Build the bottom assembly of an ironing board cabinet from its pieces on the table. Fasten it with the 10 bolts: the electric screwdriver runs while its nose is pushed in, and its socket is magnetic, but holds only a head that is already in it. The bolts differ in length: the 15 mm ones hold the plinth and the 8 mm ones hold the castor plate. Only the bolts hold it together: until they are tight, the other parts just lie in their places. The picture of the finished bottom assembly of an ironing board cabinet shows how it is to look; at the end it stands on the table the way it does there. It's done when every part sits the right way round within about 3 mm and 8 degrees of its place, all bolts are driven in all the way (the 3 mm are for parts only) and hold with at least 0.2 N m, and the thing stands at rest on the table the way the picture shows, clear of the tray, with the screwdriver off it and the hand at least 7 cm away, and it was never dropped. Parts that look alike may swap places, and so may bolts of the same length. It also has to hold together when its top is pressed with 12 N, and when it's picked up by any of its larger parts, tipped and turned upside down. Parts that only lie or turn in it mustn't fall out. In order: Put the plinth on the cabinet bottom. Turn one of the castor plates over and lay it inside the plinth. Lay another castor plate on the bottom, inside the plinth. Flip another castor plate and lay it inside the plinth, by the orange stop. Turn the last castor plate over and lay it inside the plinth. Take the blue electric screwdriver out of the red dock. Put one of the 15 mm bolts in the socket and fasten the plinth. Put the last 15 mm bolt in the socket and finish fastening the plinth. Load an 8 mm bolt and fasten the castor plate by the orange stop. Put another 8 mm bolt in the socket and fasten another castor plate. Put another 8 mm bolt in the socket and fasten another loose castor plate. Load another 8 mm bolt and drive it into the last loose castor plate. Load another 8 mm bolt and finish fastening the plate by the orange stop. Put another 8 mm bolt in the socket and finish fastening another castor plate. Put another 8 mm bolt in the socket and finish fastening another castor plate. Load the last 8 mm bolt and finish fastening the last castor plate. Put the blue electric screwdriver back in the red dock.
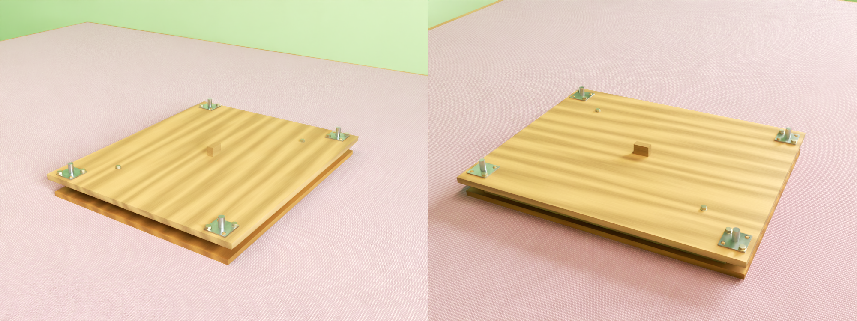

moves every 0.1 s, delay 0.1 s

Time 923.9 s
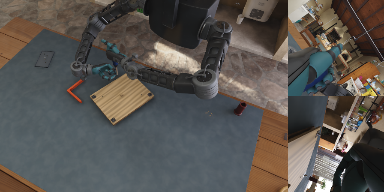C557 R454762452580521444558495581000t517540606i519551607m507543567r490542560e422733542 L456707470489494599599503511000t565404579i522466569m505465571r489468569e561686386

hold
hold
hold
hold
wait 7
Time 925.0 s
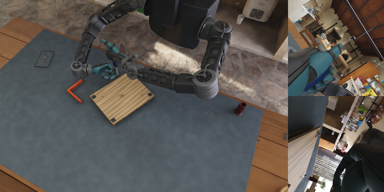C557 R454762452580521444558495581000t517540606i519551607m507543567r490542560e422733542 L456707470489494599599503511000t565404579i522466569m505465571r489468569e561686386

hold
hold
hold
hold
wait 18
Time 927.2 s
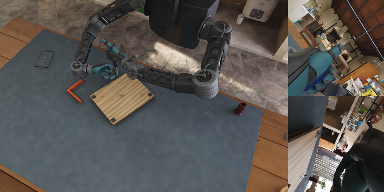C557 R454762452580521444558495581000t517540606i519551607m507543567r490542560e422733542 L456707470489494599599503511000t565404579i522466569m505465571r489468569e561686386

hold
hold
hold
hold
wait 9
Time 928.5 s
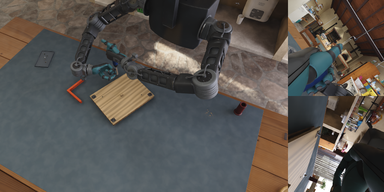C557 R454762452580521444558495581000t517540606i519551607m507543567r490542560e422733542 L456707470489494599599503511000t565404579i522466569m505465571r489468569e561686386

hold
hold
hold
hold
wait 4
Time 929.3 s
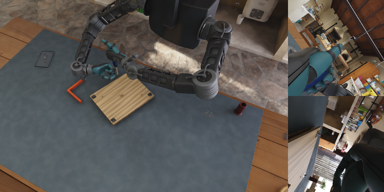C557 R454762452580521444558495581000t517540606i519551607m507543567r490542560e422733542 L456707470489494599599503511000t565404579i522466569m505465571r489468569e561686386

hold
hold
hold
hold
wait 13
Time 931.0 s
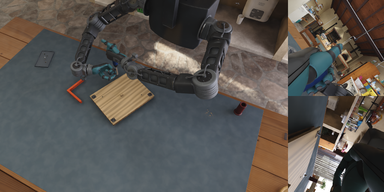C557 R454762452580521444558495581000t517540606i519551607m507543567r490542560e422733542 L456707470489494599599503511000t565404579i522466569m505465571r489468569e561686386

hold
hold
hold
hold
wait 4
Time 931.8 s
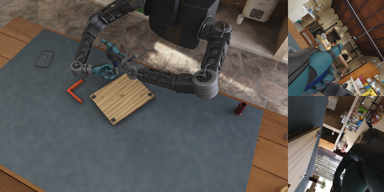C557 R454762452580521444558495581000t517540606i519551607m507543567r490542560e422733542 L456707470489494599599503511000t565404579i522466569m505465571r489468569e561686386

hold
hold
hold
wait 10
R498500503501500501500 L498500497499498500500
